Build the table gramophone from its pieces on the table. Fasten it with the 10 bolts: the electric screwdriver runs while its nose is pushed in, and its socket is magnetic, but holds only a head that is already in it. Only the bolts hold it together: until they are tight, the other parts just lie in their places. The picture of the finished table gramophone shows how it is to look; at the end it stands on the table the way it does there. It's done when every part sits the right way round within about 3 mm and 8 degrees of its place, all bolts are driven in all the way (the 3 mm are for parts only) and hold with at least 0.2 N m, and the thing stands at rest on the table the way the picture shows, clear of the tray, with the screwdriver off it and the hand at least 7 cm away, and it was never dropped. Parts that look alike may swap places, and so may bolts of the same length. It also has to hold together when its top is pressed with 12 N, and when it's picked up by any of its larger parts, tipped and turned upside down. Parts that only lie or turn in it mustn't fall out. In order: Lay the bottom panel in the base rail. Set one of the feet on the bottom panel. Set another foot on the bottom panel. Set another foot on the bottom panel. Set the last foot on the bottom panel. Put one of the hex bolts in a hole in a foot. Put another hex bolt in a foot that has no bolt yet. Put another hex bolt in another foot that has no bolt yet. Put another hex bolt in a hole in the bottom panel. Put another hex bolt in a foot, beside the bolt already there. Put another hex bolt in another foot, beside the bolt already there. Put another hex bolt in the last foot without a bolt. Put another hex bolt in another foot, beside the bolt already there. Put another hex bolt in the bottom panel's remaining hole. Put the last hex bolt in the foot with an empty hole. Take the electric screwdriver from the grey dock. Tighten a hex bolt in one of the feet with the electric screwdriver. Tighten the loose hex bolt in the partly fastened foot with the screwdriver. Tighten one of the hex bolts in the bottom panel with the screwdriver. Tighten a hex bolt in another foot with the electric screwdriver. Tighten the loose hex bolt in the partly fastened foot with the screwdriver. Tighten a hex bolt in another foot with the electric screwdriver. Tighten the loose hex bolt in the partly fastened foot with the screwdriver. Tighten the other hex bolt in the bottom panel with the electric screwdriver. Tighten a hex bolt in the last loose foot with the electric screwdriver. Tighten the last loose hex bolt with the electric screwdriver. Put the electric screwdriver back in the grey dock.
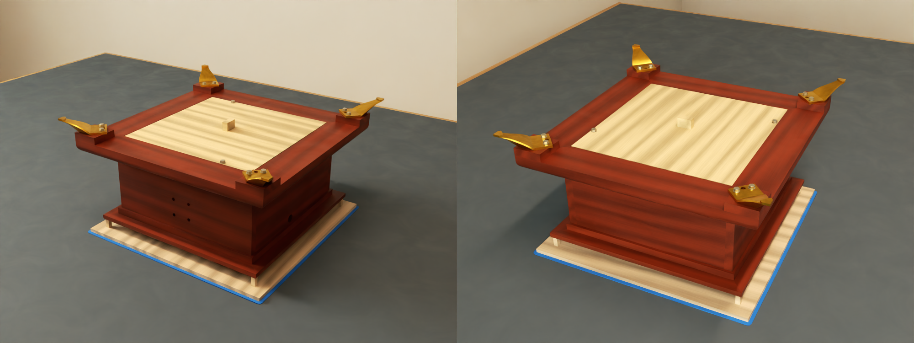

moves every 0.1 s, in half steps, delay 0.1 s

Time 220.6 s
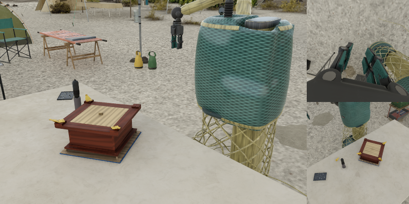C523 R539605772500600500572500431038e656512771

B537500500
B523500500
B510500502
R496496492 B502500507
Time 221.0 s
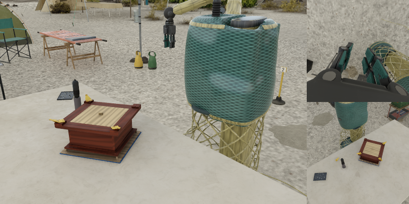C523 R528606781500600500572500431038e643512781

R485498489500498500500 B500500515
R467500486500494500500 B500500526
R455502482500492500500e454486500 B499500536
R453500476500492500500 B499500544
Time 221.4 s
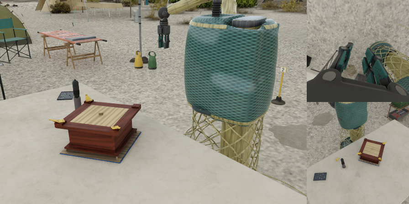C523 R514605775500600500578500437038e631510783

R459498472500492500500 B499500552
R461498472500492500500e454488494 B499500560
R463500472500492500500 B500500567
R469500472500492502500 B500500573
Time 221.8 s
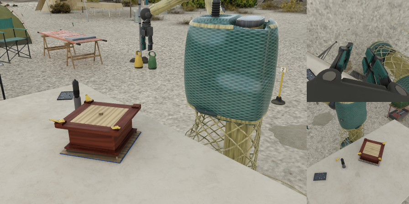C523 R482605753501600500590499456038e596507785

R473500473500494502500 B500500577
R481498477500496500500 B500500579
R487498483500496500500e482498495 B500500581
R493500490 B500500581
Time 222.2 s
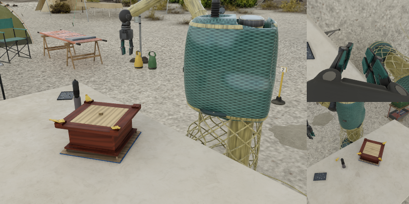C523 R451605719501600500598499482038e552504778

R496500494 B500500581
R500498498500500502500 B500500579
R504498502 B500500575
R507498512500502500500 B500500570
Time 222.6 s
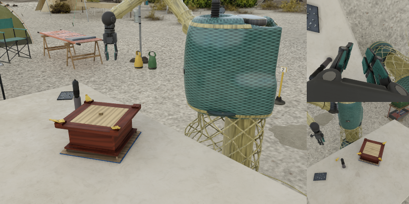C523 R431605682500600500600500507038e514504764

R509500520500504500500 B500500565
R507500524500504500500e517510523 B500500558
R508500530500506500500 B500500550
R510498539500508500500 B500500542
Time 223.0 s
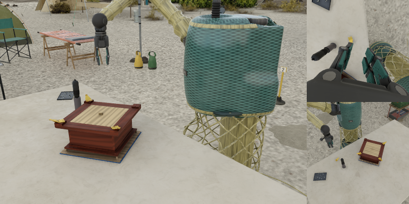C523 R423605656500600500597500523038e490505749

R510498543500508502500 B500500532
R510500547500508500500e526518543 B500500522
R509500551500508500500 B500500512
R509500551500508500500
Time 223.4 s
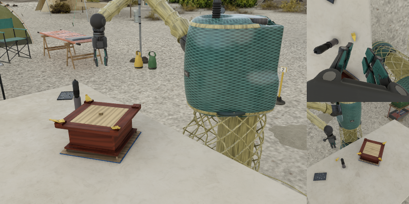C523 R423605651500600500597500525038e483508747

R510498545500508500500e526518539
R506498530
R503500516502502500500
R502500508502502500500
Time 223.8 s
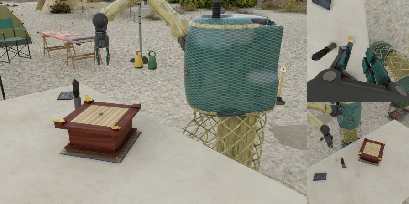C523 R424605659500600499598500522038e487512754

R502498502
hold
hold
hold
hold
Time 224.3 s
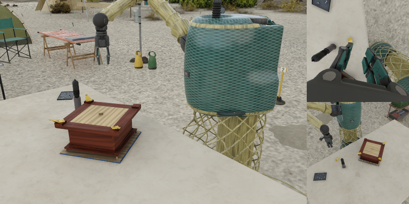C523 R424605660500600500598500521038e488512755

hold
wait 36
R500494498500494500500
R500488498500488500500
R500492496500478500500
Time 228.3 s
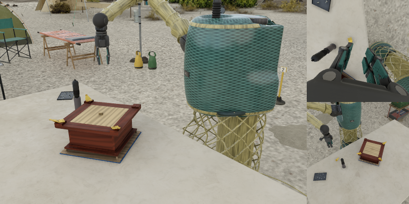C523 R424605660500600500597500522038e488512755

R498504496500468500500
R496516496500456500500e486522505
R496524494500448500500
R496530494500440500500e478530505
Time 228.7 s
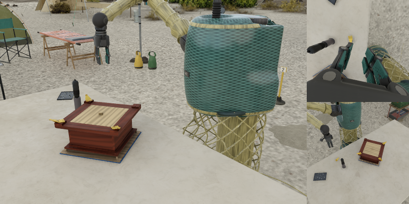C523 R424605659500600500590500544038e487514756

R496530492500438500500
R498532492500436500500e478530503
R497532490500434500504
R496532492500436500500
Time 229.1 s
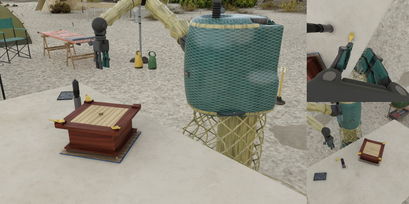C523 R423612658500600500560500580038e482520756

R494530492500436502500e482526501
R496530494500436500500
R494530496500436500500
R494528494498436500500e484526501
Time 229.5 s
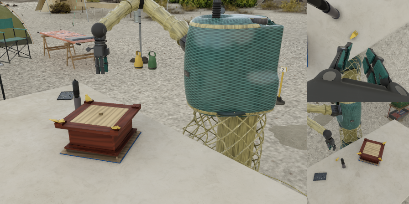C523 R422619656500600500516500599042e478525756

R496530492498436500500
R494532494500436500500
R494530492500436502500e482522497
R496530492500436502500
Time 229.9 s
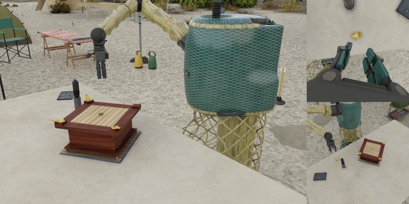C523 R420626655500600500468500595042e474529755

R498532494500436500500
R496530492500434500500e484520493
R495530490500434500500
R494532492500436500500
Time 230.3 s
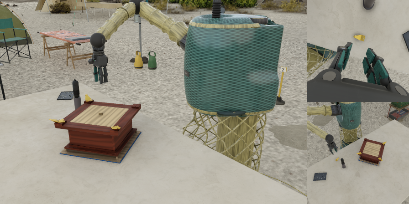C523 R419633653500600500427500569042e470534754

R496532492500436500500e484520495
R496530492500436500500
R496532492498436500500
R494532492498436500500
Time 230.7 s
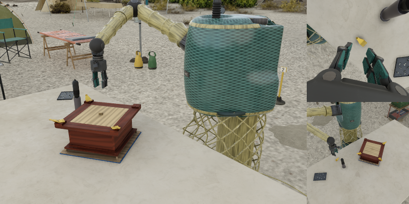C523 R418640652501600500404500526042e467538752

R494532494500436502500e484520493
R494530494500436502500
R494532494500436500500
R496532492500436500500e484518491
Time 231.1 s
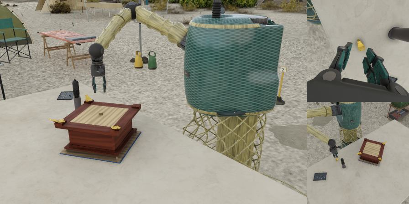C523 R417647650500600500402500478042e463541750

R496534492500438500500
R498538494500446500500
R498544496500456500500
R500540496500474502500e488522493
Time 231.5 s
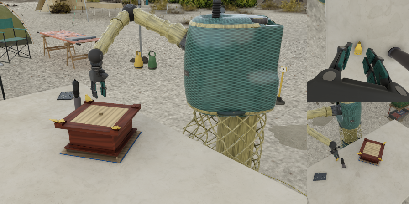C523 R416655649501600501422501438042e459544747

R500534498498488502500
R500520500
R502506500500500500500
hold
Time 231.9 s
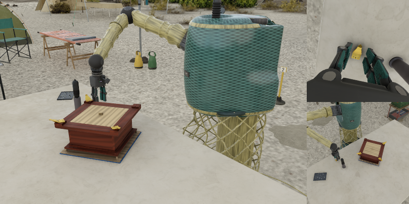C523 R416662649500600500431500428042e457548746

hold
hold
hold
hold
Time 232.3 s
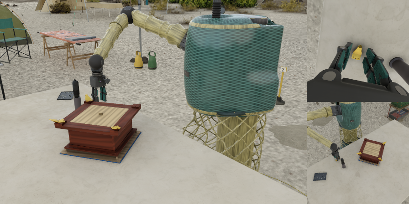C523 R416662649500600500430500428042e457548746

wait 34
R500504500
R498514500
R498520500
R498520500
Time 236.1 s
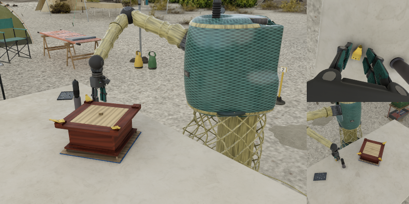C523 R416663649500600500430500428042e457548746

R500516500500500500494
R502514500
R502510498
R500504498
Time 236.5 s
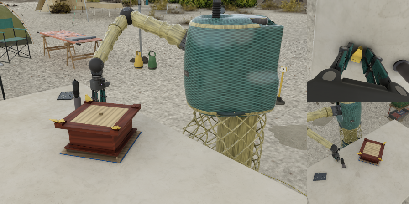C523 R415667649500600500430500428036e456549745

R500500498500500500496
hold
hold
R502500500500500500488
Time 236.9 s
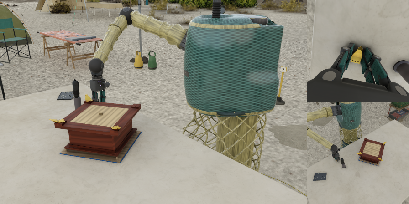C523 R415668649500600500430500428032e455549744

hold
hold
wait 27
R500490498
R502476496
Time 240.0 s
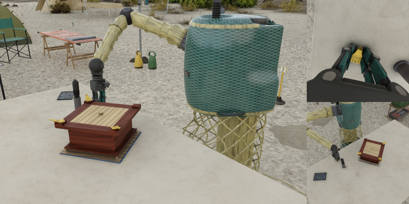C523 R415668649500600500430500428028e455549745

R511466485500494500500e506488502
R521460473500488500500
R530458460500484500500
R537458448500480500500e489474473
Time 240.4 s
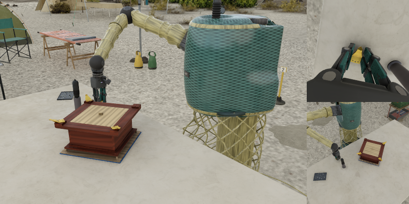C523 R418661646500600500434500425028e456547744

R545458440502476500500
R554456433500472500500e484470459
R558454429500470500500
R560454427500470498500e483470449
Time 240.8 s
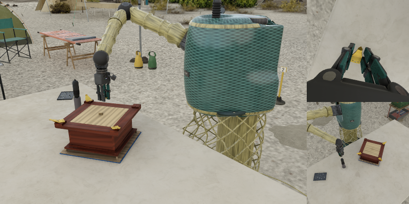C523 R427652633500600501448500415028e454540737

R560456425500470498500
R558456423498470500500
R560456425498470500500e485470441
R562458427500468498500
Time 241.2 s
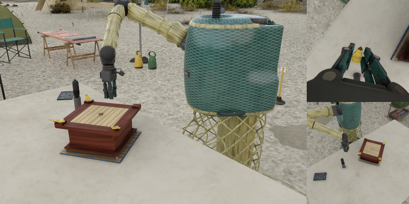C523 R439643617499600501468500405028e450532724

R560460429500468498500
R558460429500470498500e489472435
R560458427498470500500
R558458427498470500500e492476431
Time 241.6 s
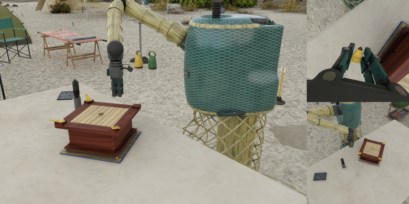C523 R452634601500600501491501400028e447525710

R556458429500470498500
R558460431500470498500
R562468427498468500500e496482424
R564476425498468500500
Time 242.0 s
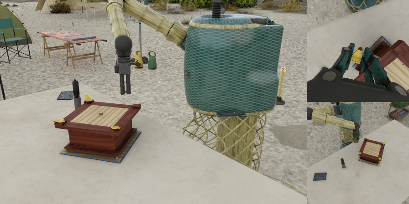C523 R464625586500600501514501401028e445519694

R562486423500468498500e493494409
R560494423500468498500
R554502433500472500500e496504418
R545508446498476500500
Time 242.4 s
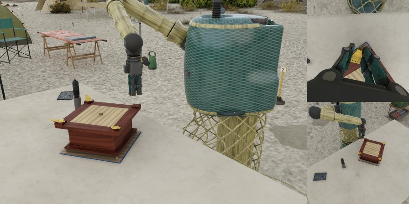C523 R478621569500600501538501407028e444517674

R528518467498484500500
R513524485
R504516496
R500504500
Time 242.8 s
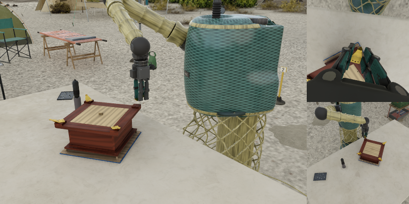C523 R484625561499600501549501413028e444519663

hold
R500500500
hold
hold
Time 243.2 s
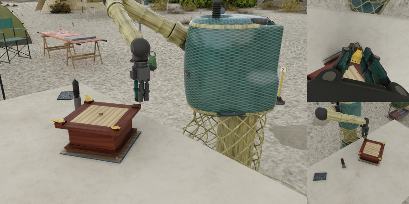C523 R484625561499600500549500413028e443519663

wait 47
R498500498
R492506494
R486514491500500498500
R486518491
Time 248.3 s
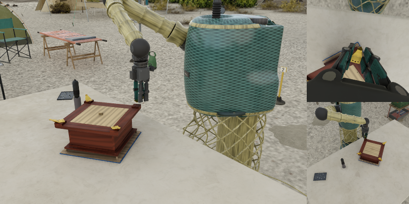C523 R484626560499600500549501413028e443519662

R490518493
R496514496e494512494
R500508498
R500506498
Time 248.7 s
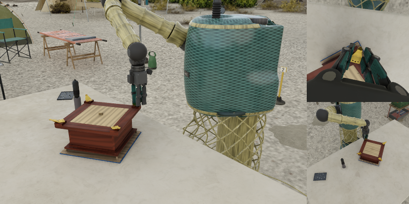C523 R482630559501600500549500413028e442522661

R500506498
hold
hold
hold
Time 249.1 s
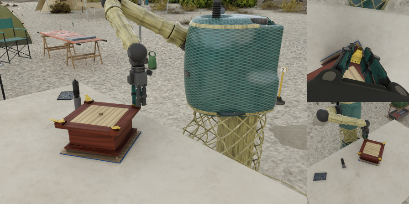C523 R481630559500600500548500413028e442522660

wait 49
R500504498500500500514
R500504498500500500509
hold
hold
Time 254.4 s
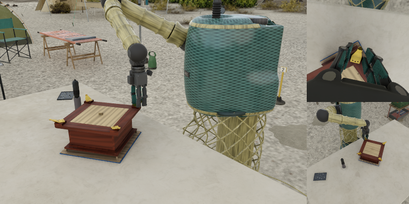C523 R481630559500600500548500413037e442522660

hold
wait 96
R500496500
R500482500
R496466504
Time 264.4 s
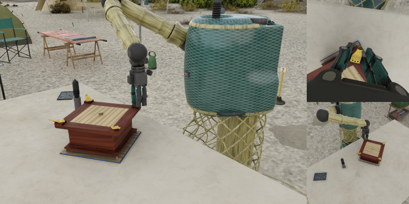C523 R481630559500600500548500413037e442522660

R489452513500504498500e504486534
R475452527502508496474
R458460542502510494500
R443472557504512492500e496510584
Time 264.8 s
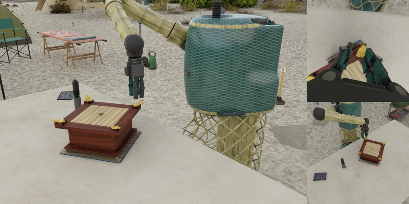C523 R477620563502600501545500411032e443519667

R434482569505514490500
R428490572505516490500
R426492574505518490500e501524592
R426494574505518490500
